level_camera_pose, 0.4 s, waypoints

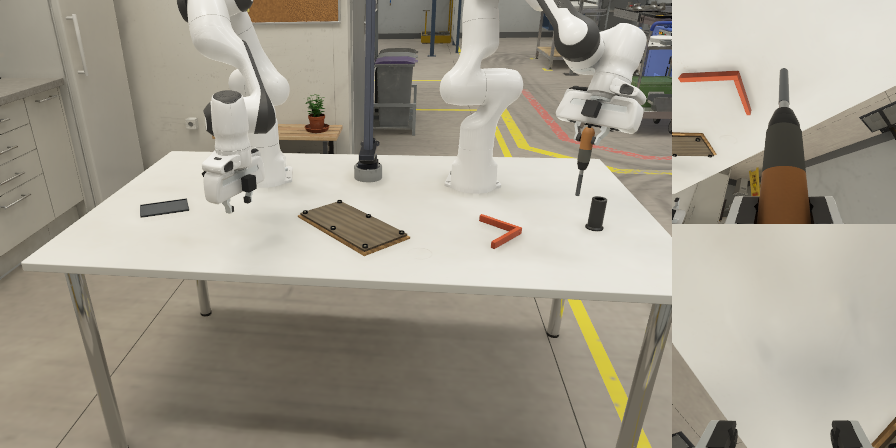R -269 549 1323, 0 100 0, 50 0 86, 60. L 622 400 1337, -37 88 -30, 63 0 -78, 30. Camera 1439, -1 42 91, 100 3 0
R433637581500600500550500586060 L655600584463588470563500422030

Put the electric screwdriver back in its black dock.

L678603598465588468567499426000
